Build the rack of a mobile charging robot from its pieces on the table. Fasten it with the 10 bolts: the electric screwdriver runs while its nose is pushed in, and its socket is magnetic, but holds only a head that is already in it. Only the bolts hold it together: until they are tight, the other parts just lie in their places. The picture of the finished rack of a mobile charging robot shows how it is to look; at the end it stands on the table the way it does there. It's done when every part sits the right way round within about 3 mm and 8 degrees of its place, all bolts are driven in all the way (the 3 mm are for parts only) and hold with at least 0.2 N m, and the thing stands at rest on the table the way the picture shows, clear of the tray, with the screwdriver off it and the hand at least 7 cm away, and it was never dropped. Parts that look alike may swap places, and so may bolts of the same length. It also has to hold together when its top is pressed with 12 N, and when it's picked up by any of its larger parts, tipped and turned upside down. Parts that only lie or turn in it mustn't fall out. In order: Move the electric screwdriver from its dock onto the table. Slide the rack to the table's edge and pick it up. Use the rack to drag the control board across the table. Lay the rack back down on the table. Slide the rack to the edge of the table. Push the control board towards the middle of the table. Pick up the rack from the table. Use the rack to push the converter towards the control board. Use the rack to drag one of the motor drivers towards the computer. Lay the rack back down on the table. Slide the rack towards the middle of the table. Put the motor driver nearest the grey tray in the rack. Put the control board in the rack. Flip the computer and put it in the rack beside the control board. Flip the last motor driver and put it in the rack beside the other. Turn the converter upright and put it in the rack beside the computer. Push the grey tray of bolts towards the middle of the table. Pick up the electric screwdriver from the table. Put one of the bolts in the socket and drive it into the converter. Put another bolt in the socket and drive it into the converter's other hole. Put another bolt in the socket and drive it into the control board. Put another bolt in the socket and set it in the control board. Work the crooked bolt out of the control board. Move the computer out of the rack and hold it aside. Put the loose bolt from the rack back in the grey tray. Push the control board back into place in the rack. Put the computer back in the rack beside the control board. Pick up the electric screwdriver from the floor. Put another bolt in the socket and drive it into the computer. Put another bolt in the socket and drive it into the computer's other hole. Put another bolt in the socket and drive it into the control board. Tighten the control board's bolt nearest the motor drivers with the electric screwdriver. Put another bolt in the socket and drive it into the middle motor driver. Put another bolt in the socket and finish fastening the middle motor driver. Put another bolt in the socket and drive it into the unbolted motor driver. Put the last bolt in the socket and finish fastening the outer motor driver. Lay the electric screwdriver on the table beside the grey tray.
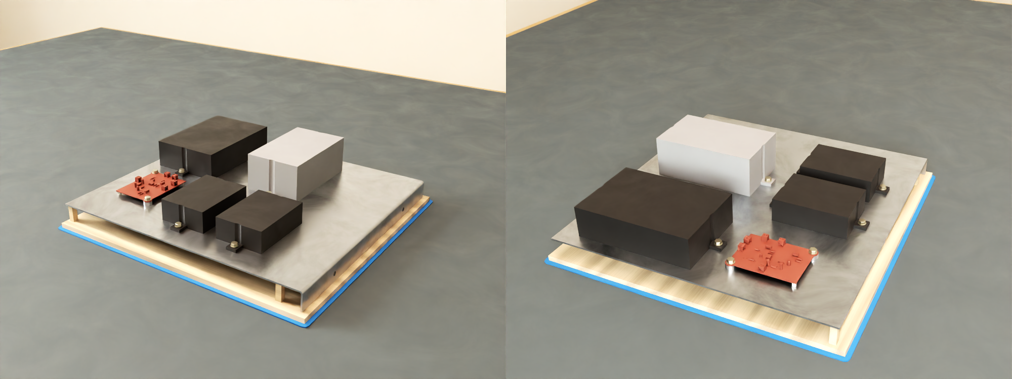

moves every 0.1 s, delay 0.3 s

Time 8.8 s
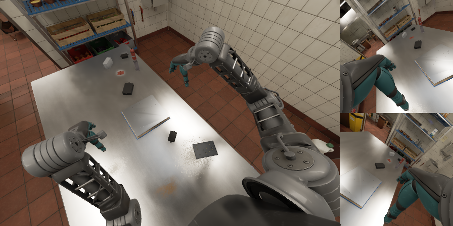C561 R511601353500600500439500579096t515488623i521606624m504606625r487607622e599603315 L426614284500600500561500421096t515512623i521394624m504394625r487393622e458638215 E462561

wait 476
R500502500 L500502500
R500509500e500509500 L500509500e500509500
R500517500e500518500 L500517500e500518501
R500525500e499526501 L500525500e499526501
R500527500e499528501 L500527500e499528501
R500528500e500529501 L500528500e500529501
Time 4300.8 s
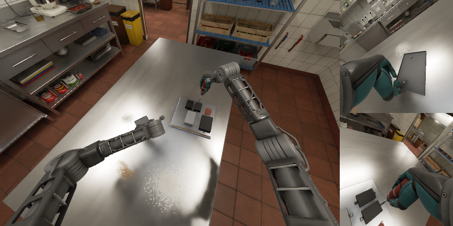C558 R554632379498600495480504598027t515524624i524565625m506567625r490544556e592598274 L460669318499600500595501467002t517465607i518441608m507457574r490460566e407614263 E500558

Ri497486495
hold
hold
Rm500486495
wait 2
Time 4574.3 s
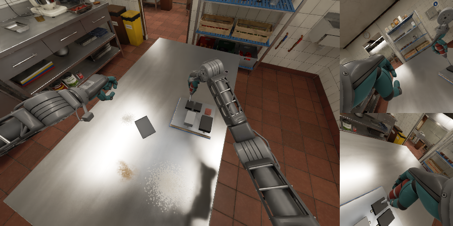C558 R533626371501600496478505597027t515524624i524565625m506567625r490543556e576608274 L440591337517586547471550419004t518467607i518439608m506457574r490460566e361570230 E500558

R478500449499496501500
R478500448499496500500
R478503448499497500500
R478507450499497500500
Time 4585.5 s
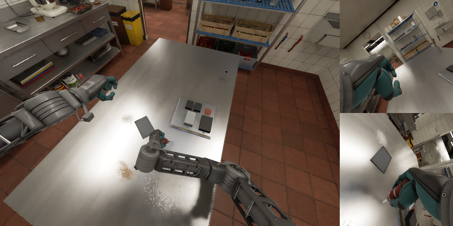C558 R490651300546588514464503593027t515524624i524565625m506567625r490543556e564631256 L440591337517586547471550419004t518467607i518439608m506457574r490460566e361570229 E500558

R495504497501499502500t501514497i500498499
R495504498501499503500t502513497
R496504498i500499500m500492497
R497504498499499503500t503513497
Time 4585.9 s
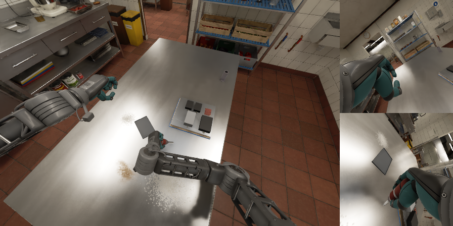C558 R488652299544588516464501593028t513523624i523565625m506567625r490543556e563631255 L440591337517586547471550419004t518467607i518439608m506457574r490460566e361570229 E500558

R496505498499499504500t504513498
R496505498499500504500t503512498
R497503498499500503500t500512498i499497499
R496502499499500503500
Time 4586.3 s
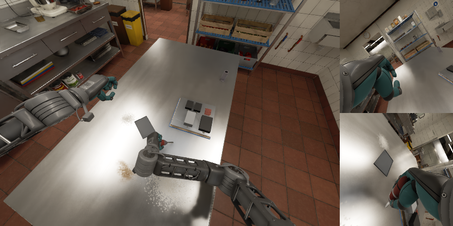C558 R486654298542589517462500593029t515523624i523566625m506567625r490543556e563632254 L440591337517586547471550419004t518467607i518439608m506457574r490460566e361570229 E500558

R496502499499500503500
R496503499499500503500t498512497i500497499
R496504499499500503500
R497504499499500503500m500493498
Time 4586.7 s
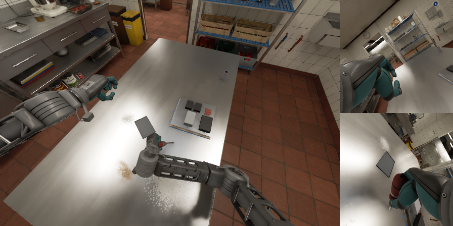C558 R485656298538591516462499593029t517523625i523567625m506567625r490543556e563633253 L440591337517586547471550419004t518467607i518439608m506457574r490460566e361570229 E500558

R497504499499500503500
R497504499498500503500
R497504499498500503500
R497503499499500503500
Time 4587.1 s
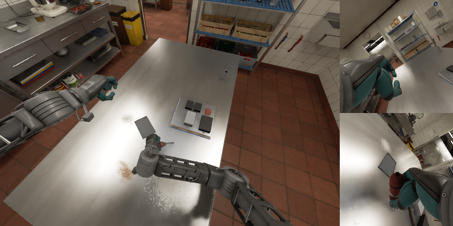C558 R483658297534593515462499593029t515522624i523567625m507567625r490543556e563634252 L440591337517586547471550419004t518467607i518439608m506457574r490460566e361570230 E500558

R497504499499500503500
R497504499499500503500t501512497
R497504499499500503500
R498502499499500503500
